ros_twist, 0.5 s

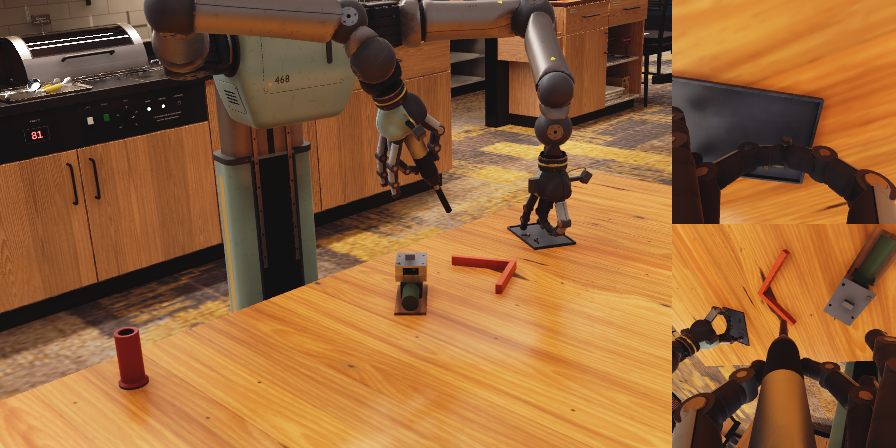R 526 24 260, -12 50 -86, -20 -86 -47, 24, tips 0 -22 144, 23 77 145, 0 20 146, -23 77 145. L 483 390 20, 0 0 -100, 97 -25 0, 0, tips 0 10 128, 23 -90 139, 0 -6 130, -23 -82 143. Base. Camera 1766 -872 660, -82 47 -32, 51 86 -6

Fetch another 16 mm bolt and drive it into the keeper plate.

right_twist: {linear: {x: 0.000, y: 0.000, z: 0.000}, angular: {x: 0.00, y: 0.00, z: 0.00}}
right_gripper: {position: 0.009}
right_thumb: {thumb_x: 0.000, thumb_y: 0.000, thumb_z: 0.000}
right_index: {index_x: 0.000, index_y: 0.000, index_z: 0.000}
right_middle: {middle_x: 0.000, middle_y: 0.000, middle_z: 0.000}
right_ring: {ring_x: 0.000, ring_y: 0.000, ring_z: 0.000}
left_twist: {linear: {x: 0.006, y: -0.048, z: 0.058}, angular: {x: -0.30, y: 0.03, z: 0.69}}
left_gripper: {position: 0.001}
left_thumb: {thumb_x: 0.000, thumb_y: 0.000, thumb_z: 0.000}
left_index: {index_x: 0.000, index_y: 0.000, index_z: 0.000}
left_middle: {middle_x: 0.000, middle_y: 0.000, middle_z: 0.000}
left_ring: {ring_x: 0.000, ring_y: 0.000, ring_z: 0.000}
cmd_vel: {linear: {x: 0.000, y: 0.000}, angular: {z: 0.000}}
